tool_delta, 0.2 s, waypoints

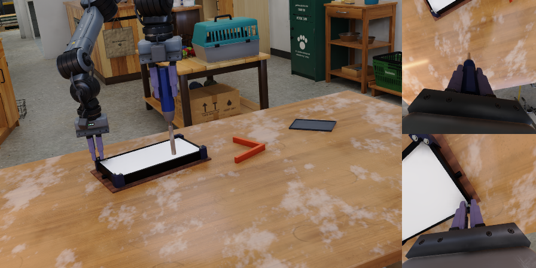R -367 523 1311, 0 100 0, -98 0 -20, 12. L -109 277 1058, 0 100 -1, 100 0 -4, 30. Base. Camera 583, -3 35 94, 100 10 0

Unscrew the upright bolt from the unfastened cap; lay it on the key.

R500501500500500530500 L500500499500500500470
